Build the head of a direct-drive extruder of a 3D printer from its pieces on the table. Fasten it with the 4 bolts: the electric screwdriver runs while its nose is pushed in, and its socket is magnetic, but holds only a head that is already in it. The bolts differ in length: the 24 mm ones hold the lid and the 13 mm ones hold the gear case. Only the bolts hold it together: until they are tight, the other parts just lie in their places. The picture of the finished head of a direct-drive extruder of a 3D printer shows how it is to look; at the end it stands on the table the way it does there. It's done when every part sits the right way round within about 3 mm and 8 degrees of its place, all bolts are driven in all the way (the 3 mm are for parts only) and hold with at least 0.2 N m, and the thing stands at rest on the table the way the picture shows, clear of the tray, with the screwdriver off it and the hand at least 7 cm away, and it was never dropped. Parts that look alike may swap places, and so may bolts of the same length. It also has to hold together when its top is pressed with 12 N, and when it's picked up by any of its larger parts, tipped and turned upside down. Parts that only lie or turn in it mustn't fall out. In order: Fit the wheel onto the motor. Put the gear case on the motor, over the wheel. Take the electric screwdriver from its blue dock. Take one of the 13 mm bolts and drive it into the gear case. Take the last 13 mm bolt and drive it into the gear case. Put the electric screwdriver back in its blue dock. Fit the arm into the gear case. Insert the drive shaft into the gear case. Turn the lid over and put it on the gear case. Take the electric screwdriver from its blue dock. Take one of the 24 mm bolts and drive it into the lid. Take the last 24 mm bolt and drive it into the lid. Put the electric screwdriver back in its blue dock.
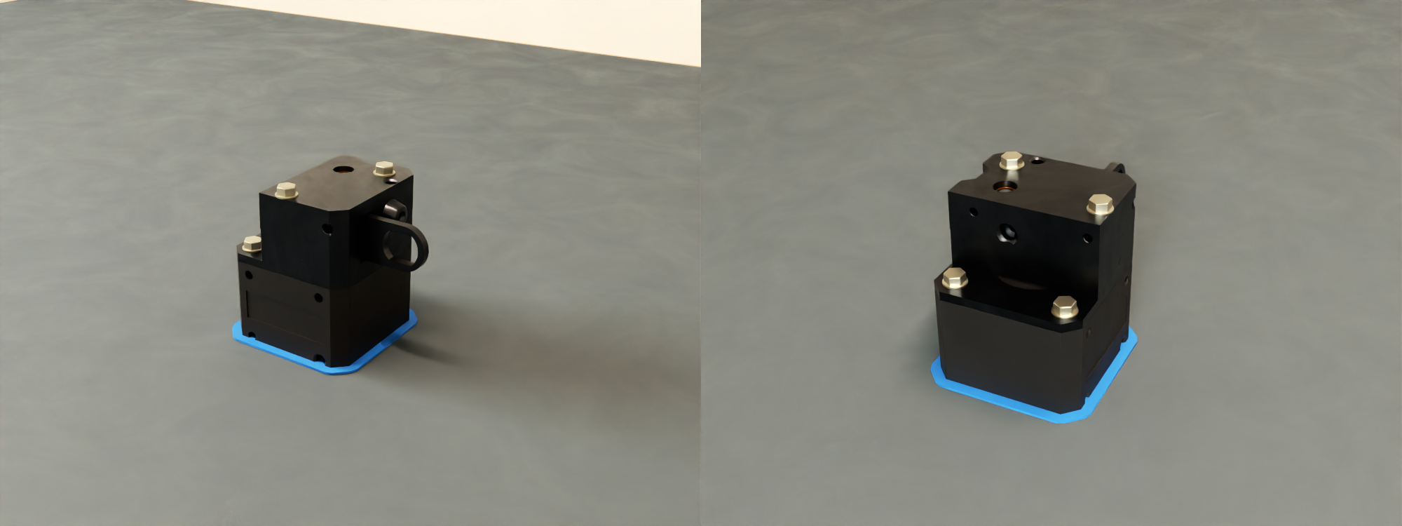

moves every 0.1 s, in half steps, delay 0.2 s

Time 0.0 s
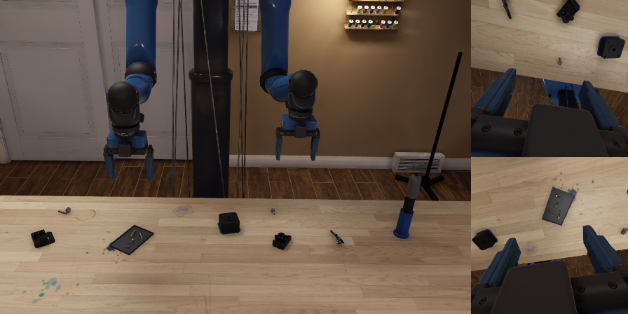C529 R434659507500600500400500498094e429614585 L550659541500600500400500498094e537625616

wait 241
R500504500 L500504500
R500518500e500518500 L500518500e500518500
R500534500e500538500 L500534500e500538500
R500544500e500550500 L500546500e500550500
R500552500e500556500 L500552500e500556500
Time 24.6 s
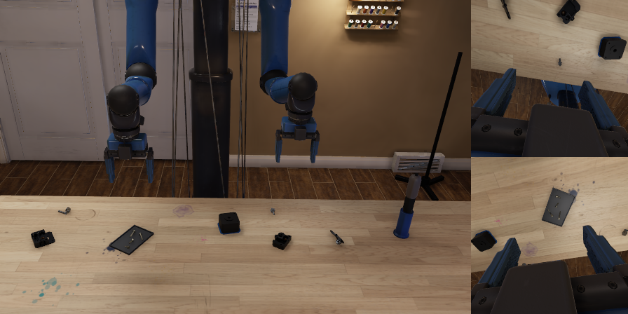C529 R434662507500600500400500498094e429615585 L550663541500600500400500498094e537626616

R500558500e500562500 L500558500e500562500
R500558500e500566498 L500558500e500566498
R500552500e499566496 L500552502e501568496
R500542502e499562496 L500542502e501564496
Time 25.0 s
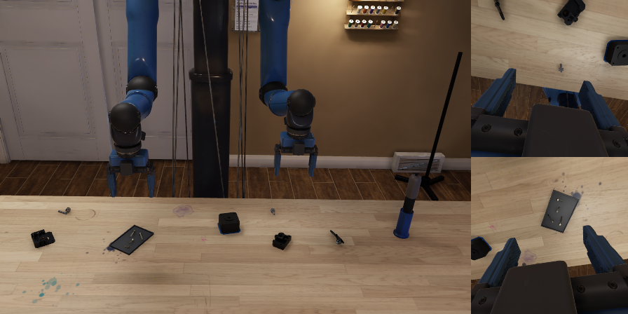C529 R434675507501600500400500498094e429626586 L550675541500600500400500498094e537636616

R500530500e499552496 L500530500e501554494
R500514500e501534496 L500514500e501536494
hold
hold
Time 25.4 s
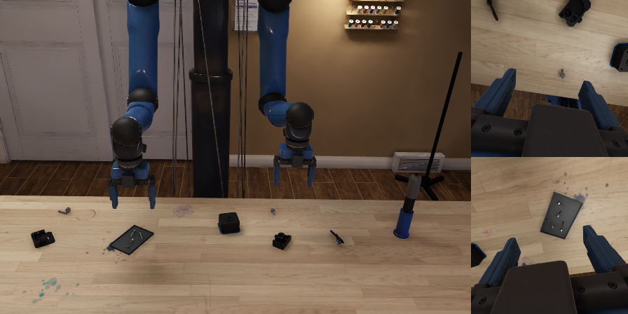C529 R434683507501600500400501498094e429636586 L550683541500600500400500498094e537646616

hold
hold
hold
hold
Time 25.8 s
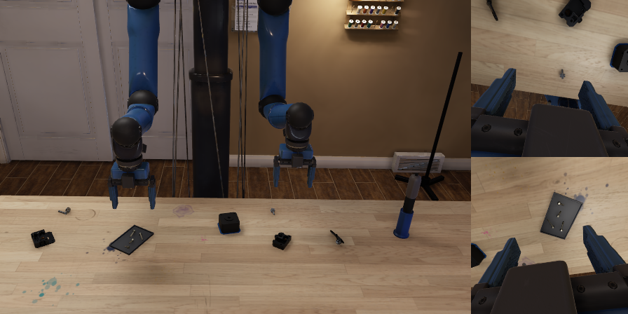C529 R434683507500600500400500498094e429638585 L550683541500600499400500498094e537648616

hold
hold
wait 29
R489502506
R476506514498498500500
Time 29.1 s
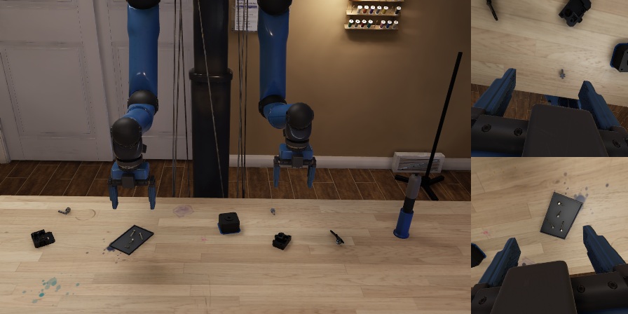C529 R434683507500600500400500498094e429638585 L550683541500600500400500498094e537648616

R456510526496498501500
R437516537494498499500
R426520543494496499500
R421520546496496501500
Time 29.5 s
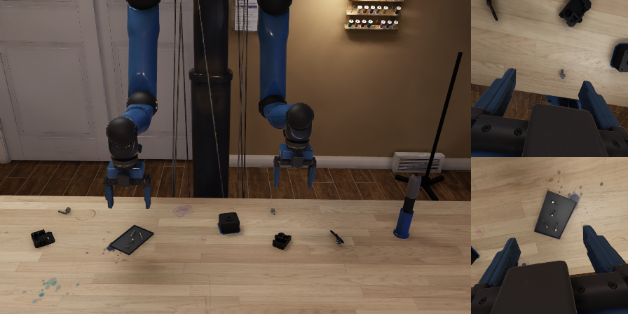C529 R429684510500600498400500497094e427640589 L550683541500600500400500498094e537648616

R417520549498498502500
R415520551498500502497
R415518551500500502500
R414518553
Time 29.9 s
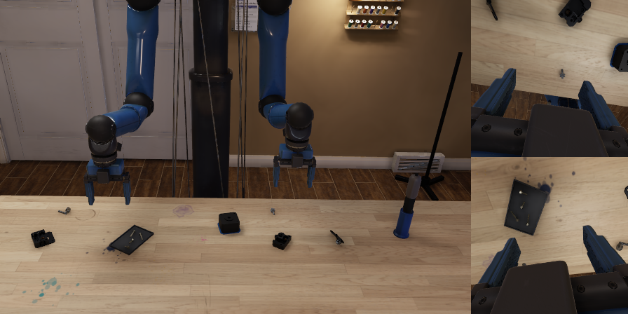C529 R411689520501600495400500495094e422645600 L550683541500600499400500498094e537648616

R414518555502500502500
R417518557502502502500
R418518553502504502500
R420520552504504501500
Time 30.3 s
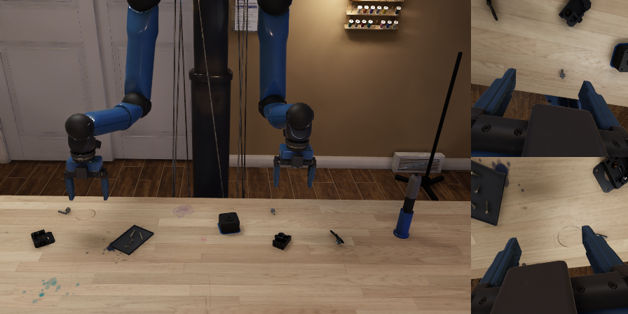C529 R392693531500600495400500494091e418647608 L550683541500600500400500498094e537648616

R425520547504502501503
R430518543504502499500
R445512534504502499500
R464508525
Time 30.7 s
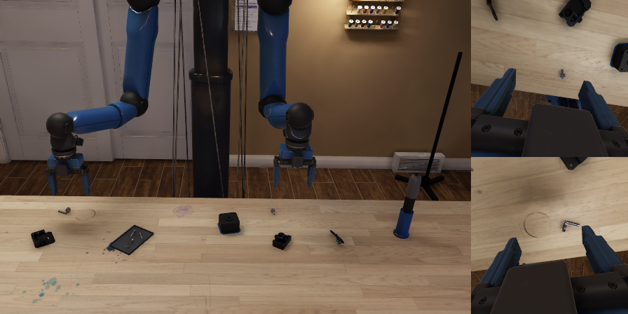C529 R374697542500600497400500497091e415648612 L550683541500600499400500498094e537648616

R482504515502502500496
hold
hold
R500500500500498502506
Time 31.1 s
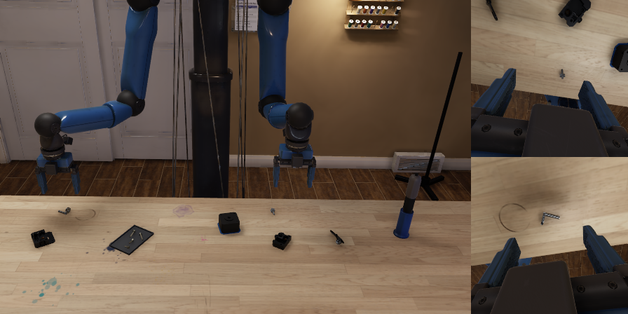C529 R365700548501600499400501498094e412647613 L550683541500600500400500498094e537648616

R500500500
R500500500500500500500
hold
hold
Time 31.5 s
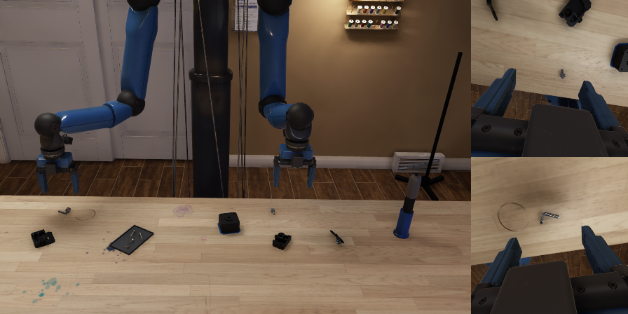C529 R365700548500600499400500498090e412647613 L550683541500600500400500498094e537648616

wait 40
R500500500500502500496
R500500500500510500500
R500502498500520500487
R498506498500534500500
R496508499500548500490
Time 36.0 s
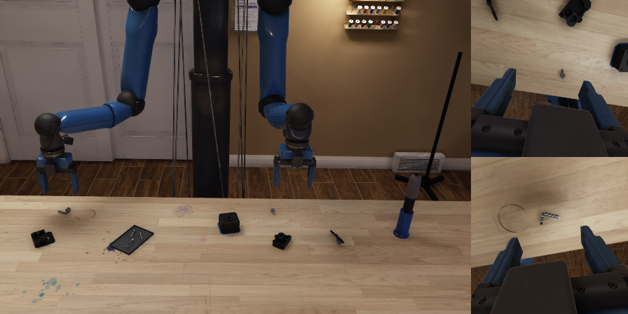C529 R365700548501600499400501503080e412647613 L550683541500600500400500498094e537648616

R496510499500556500500
R498512498498560500490
R498512498498562500500
R498512498500562500489
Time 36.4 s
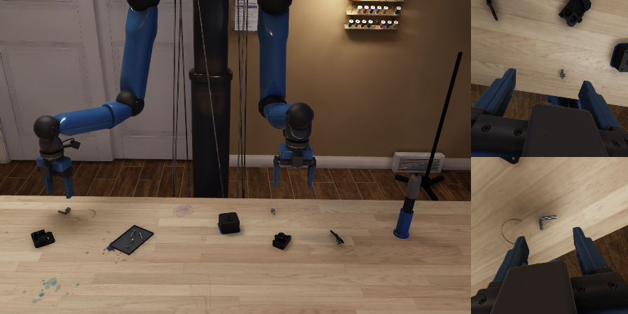C529 R364702547500600499408501540060e412647612 L550683541500600500400500498094e537648616

R498510498500562500500
R498512498500562500490
R498512498500562500500
R498512500500562500491
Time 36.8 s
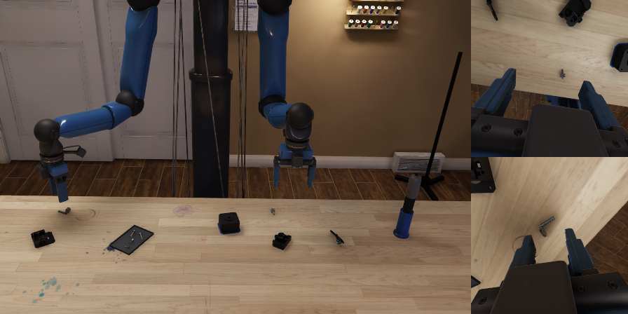C529 R364705547500600499437501578039e412647612 L550683541500600500400500498094e537648616

R498510500500562500500
R498510498500562500496
R500512498500562500500
R500512498500560500500
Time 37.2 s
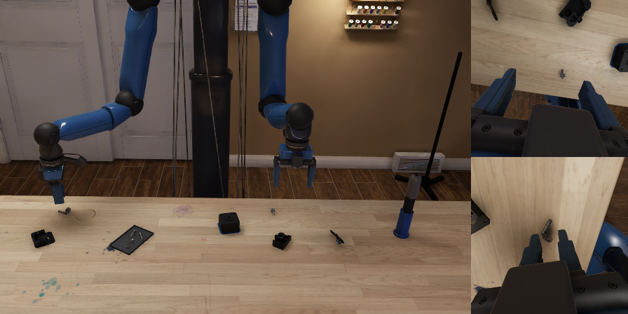C529 R363707547500600500480500598022e411647611 L550683541500600500400500498094e537648616

R498512498500558500500
R498510498498554500500
R498506500498542500500
R500506500500528500500
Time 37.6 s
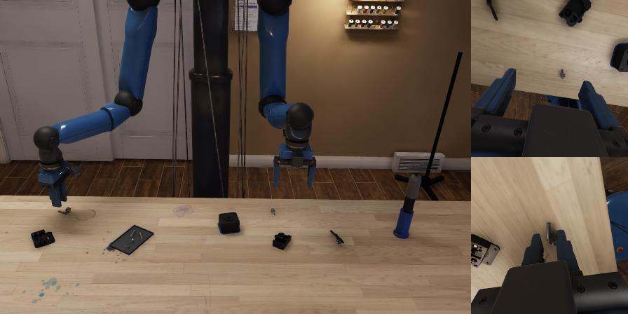C529 R363710546500600500525500597022e411647611 L550683541500600500400500498094e537648616

R500502500500514500500
R500500500
hold
hold
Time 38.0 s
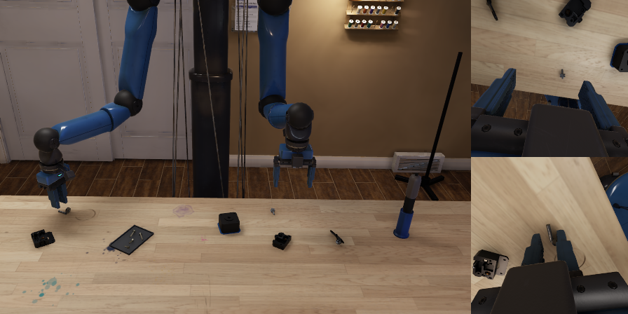C529 R363711546500600500543500591022e410647611 L550683541500600500400500498094e537648616

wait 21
R500502500500500500497
R500512500
R498522500500498500504
R498526500
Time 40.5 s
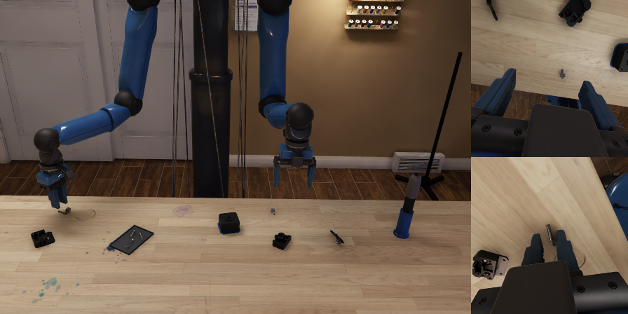C529 R363712546500600500542500591022e411647611 L550683541500600500400500498094e537648616

R498526500
R500522500
R500516500
R500508500
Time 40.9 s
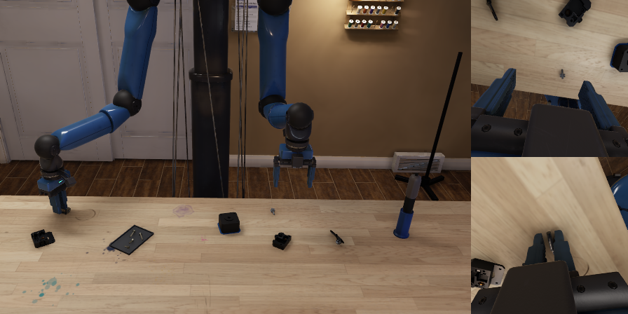C529 R363718546500600500541500591016e410646610 L550683541500600500400500498094e537648616

hold
hold
R500500500500500500484
hold
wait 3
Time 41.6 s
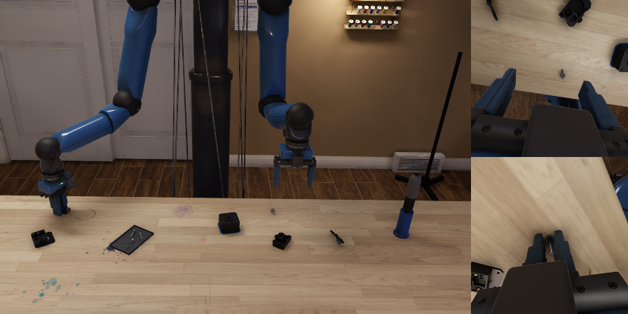C529 R363719546500600500542500591016e410646610 L550683541500600500400500498094e537648616

hold
hold
hold
hold
hold
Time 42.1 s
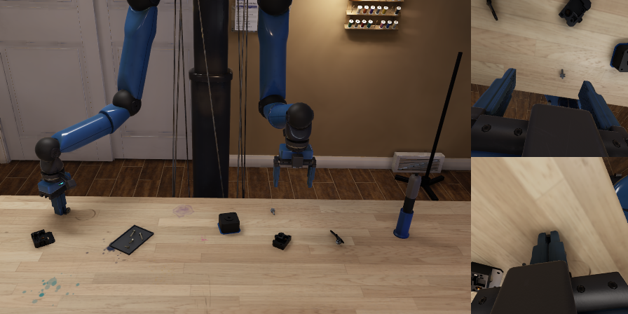C529 R363719546500600500542500591005e410646610 L550683541500600500400500498094e537648616

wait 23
R500494500 L494498499498496502500
R500486500 L486500500493488507493
R500476500 L474500500488476512500
R500466500 L464498500485464519487
R504458499498498500500 L455498500484456525500
R512454498494496501500 L451498500487452529490
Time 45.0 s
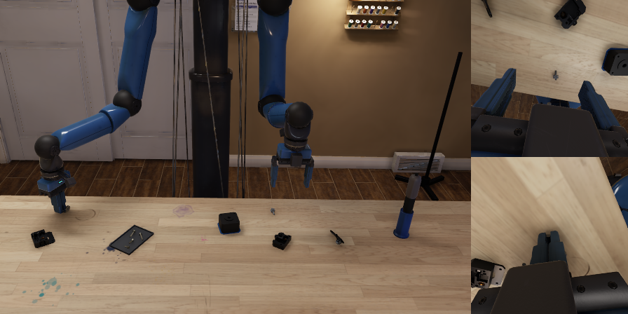C529 R363716546499600500541501591005e410646610 L546683541495600494401494488094e536649619

R528460495488492500500 L449498501491452532500
R545468492478488502500 L447498501494452536494
R559476490472484503500 L450498503498452537500
R565482489470482503500 L452496504503452538495
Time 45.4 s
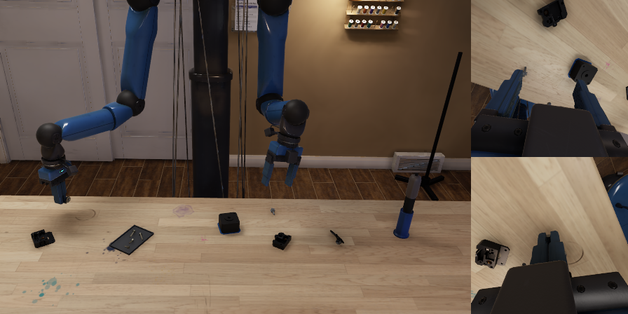C529 R366707545499600494538506592005e413648614 L536683541479596480414472456076e535650627

R567484486470484501500 L454496504505454538500
R566484484471484499500 L452496502507456539495
R566484484473482499500 L452496502511458541500
R567486486475482498500 L454494504515458542495
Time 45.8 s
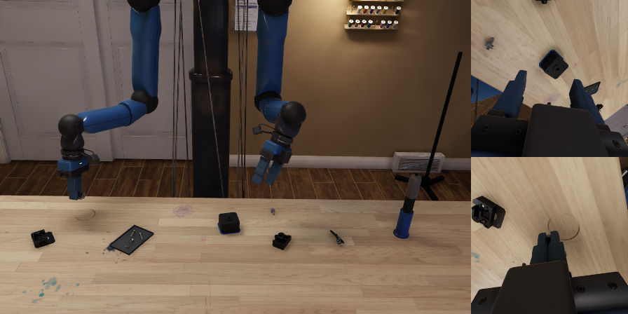C529 R380702543499596473526527593005e423650626 L525682541462588470447453430065e533650635

R569486486475484496500 L456494504517460542500
R569484486475484496500 L456496504519462541496
R569482486477484496500 L458496501521464541500
R569482488479484494500 L458496501524464543495
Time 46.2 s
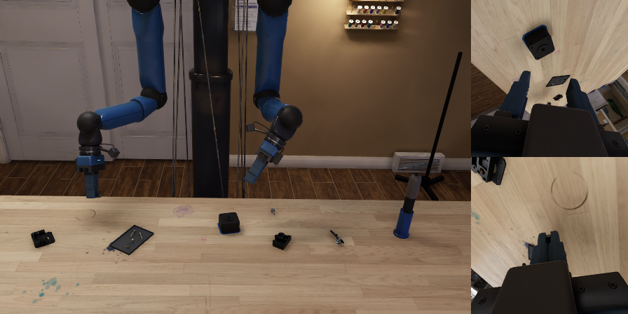C529 R395699540505589455515544589005e429650637 L514681541447577464488451414055e533650640

R569482488479484494500 L458496503526466542500
R569480488479484494500 L460496503528468542496
R569480490481484493500 L462494505530470542500
R569482490481484493500 L463494506531470541497
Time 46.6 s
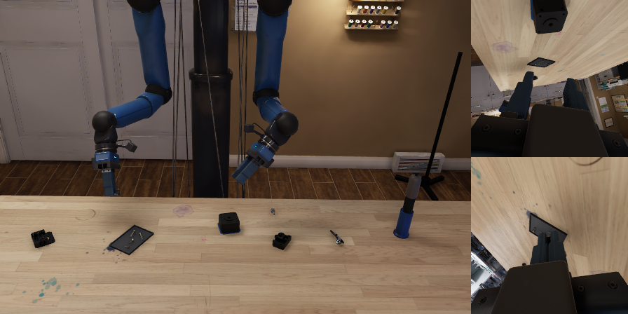C529 R410695537515580442507558581005e432649645 L505680542434564460526470408046e532650644

R571482490481484493500 L462494505533472541500
R572484492480486491500 L462494503535474541500
R572484492482486491500 L460496503535476541500
R570486494482484491500 L462496505535478541500
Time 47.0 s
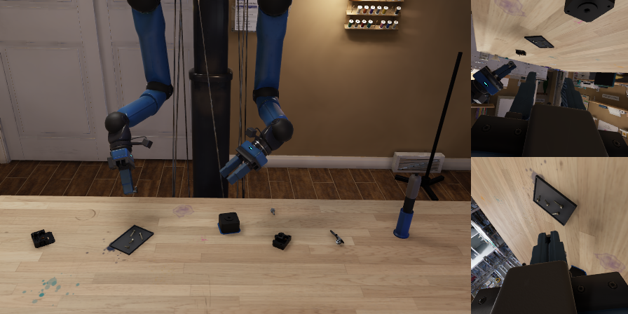C529 R426691535526570433501569572005e431648651 L496679543425551458551504414039e532649646

R568484494482486491500 L464496504537478540500
R570482494484486491500 L464496504539480540500
R570482494484486491500 L464496504541482540500
R566482495486488490500 L464496504543484539500
